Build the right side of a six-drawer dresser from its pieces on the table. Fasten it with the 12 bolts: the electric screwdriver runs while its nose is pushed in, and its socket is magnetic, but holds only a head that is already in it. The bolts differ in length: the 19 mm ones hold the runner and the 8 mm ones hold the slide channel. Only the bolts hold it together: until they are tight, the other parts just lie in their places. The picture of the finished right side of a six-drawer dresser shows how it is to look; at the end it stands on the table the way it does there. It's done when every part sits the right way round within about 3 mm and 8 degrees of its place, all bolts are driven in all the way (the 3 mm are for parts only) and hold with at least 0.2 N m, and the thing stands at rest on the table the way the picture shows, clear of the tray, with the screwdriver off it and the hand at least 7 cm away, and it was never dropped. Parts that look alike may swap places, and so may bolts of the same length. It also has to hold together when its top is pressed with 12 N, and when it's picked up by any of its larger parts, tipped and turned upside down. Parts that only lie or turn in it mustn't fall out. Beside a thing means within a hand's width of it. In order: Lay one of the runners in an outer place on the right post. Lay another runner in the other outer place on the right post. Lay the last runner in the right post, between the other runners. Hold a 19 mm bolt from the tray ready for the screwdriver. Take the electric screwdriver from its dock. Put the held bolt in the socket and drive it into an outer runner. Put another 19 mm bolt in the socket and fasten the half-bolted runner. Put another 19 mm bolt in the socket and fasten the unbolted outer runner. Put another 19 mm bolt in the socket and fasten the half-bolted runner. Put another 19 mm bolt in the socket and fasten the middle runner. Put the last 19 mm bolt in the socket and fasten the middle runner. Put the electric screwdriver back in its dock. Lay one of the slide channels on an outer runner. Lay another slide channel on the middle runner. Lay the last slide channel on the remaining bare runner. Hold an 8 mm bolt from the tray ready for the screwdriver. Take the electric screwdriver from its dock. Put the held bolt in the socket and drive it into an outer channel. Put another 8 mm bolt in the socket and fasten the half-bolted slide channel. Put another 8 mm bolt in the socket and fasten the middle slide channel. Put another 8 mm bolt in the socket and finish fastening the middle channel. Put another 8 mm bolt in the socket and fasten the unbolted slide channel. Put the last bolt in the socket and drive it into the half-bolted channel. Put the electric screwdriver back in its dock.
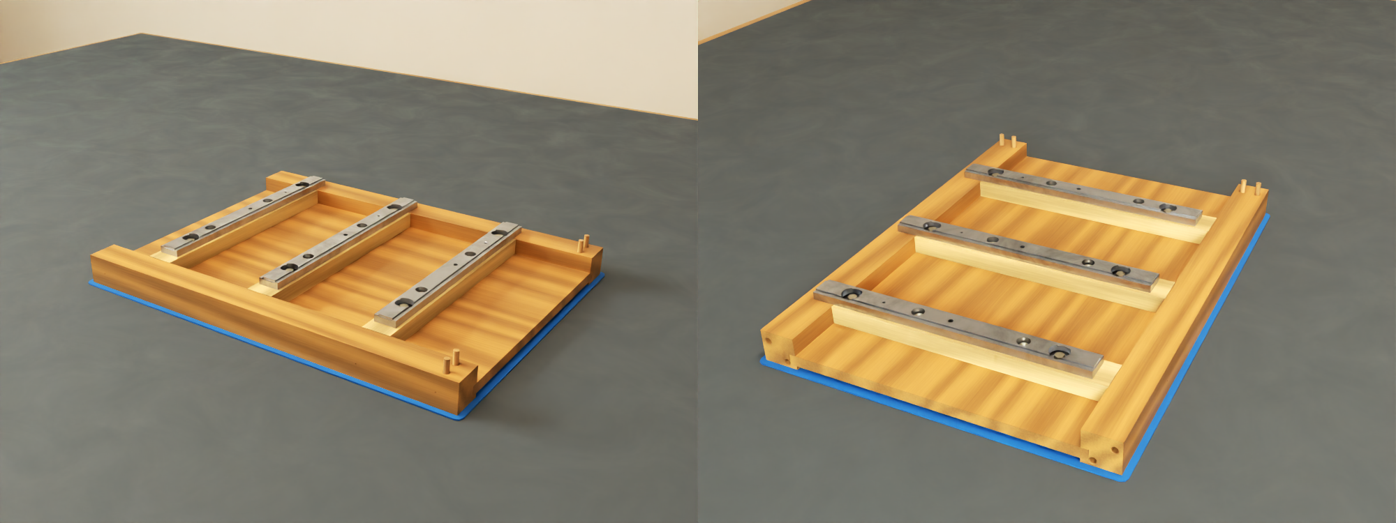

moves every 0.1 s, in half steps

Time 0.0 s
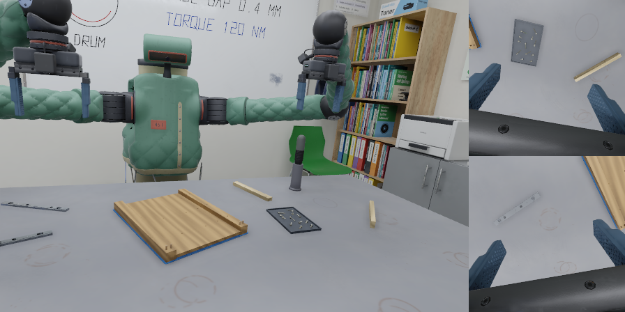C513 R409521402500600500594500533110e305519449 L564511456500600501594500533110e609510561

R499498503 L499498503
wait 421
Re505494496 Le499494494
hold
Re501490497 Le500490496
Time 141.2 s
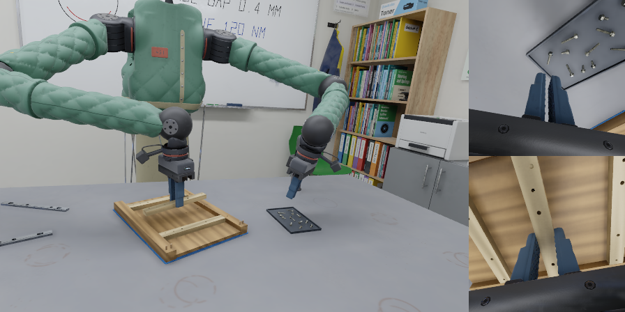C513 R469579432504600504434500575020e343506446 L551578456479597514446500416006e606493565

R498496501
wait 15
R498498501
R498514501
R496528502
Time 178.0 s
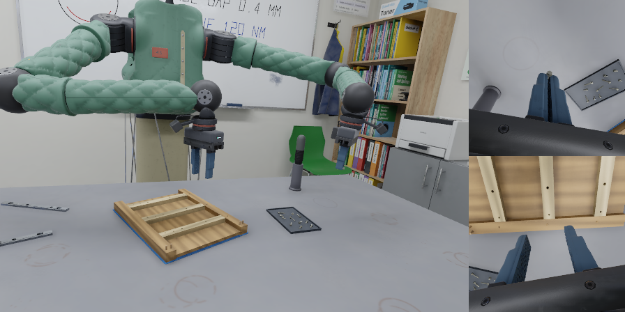C513 R486560445501600500422501562044e358511445 L590553465493600504449500414002e615477585

R564434556500480500500 L573444518496500491500
R567434557500480500503 L568448517496500491500
R569434556502480499500 L554458512497500493500
R569434556502480499500 L539468508497500495500
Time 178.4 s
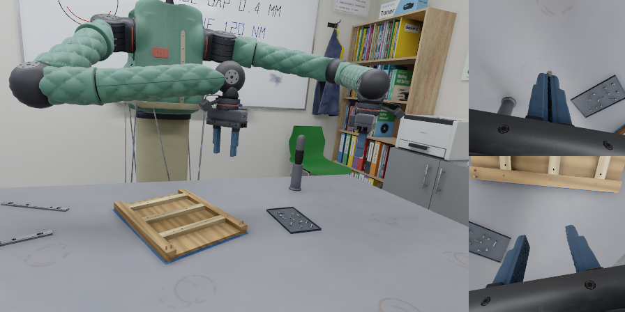C513 R501546457501600500413500550047e374506443 L604544468498600501449500414002e617472593

R569438556500480500500 L518482505498500496500
R572442559500480500503
R575446564500478500500
R576452566500478500500e599454504
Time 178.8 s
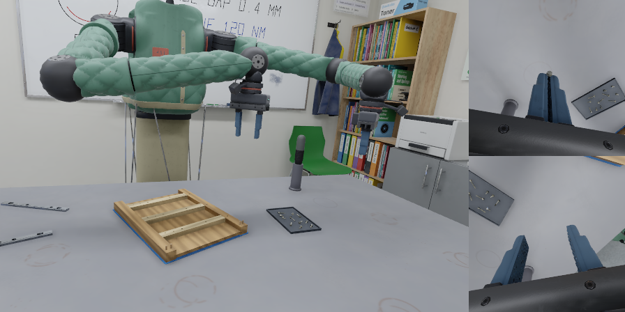C513 R517535470500600500406500535050e393500443 L606543468499600501449500414002e617471594

R576460566500480500500
R578462567499480498503
R577474568499480498500
R577478568500478500500
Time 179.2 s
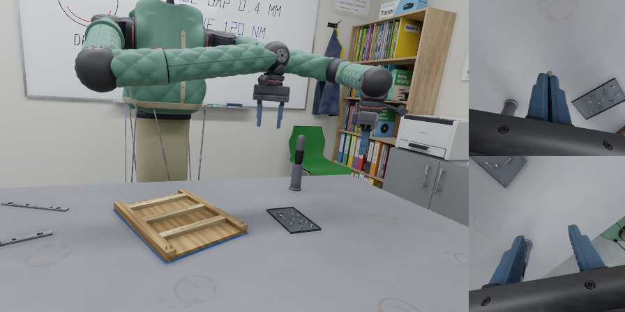C513 R535528484500600500402500521053e413493446 L606543468499600501449500414002e617471594

R577484568500480500500
R579486569501480497504
R578490567501480497500
R582492570500478500500
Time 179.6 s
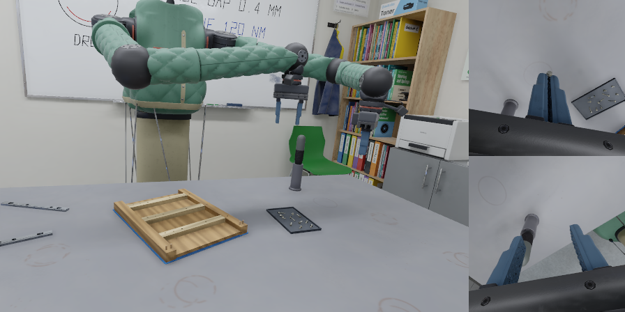C513 R552526498500600500400500505057e432489454 L606543468499600501449500414002e617471594

R578492567500480500500
R576492566499482498500
R553502546499488498500
R531512527499492498504
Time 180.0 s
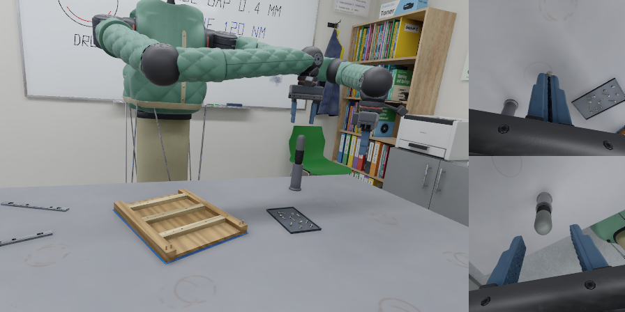C513 R567527509499600500400500494057e449486463 L606543468499600501449500414002e617471593

R511512510
hold
R496496502502500499497
hold
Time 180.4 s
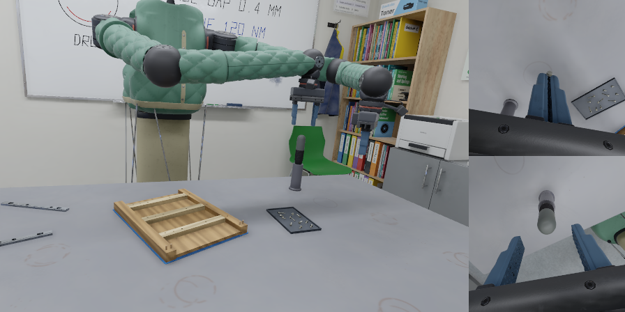C513 R567528510500600501400500493061e450487465 L606543468499600501449500414002e617471593

hold
hold
hold
hold
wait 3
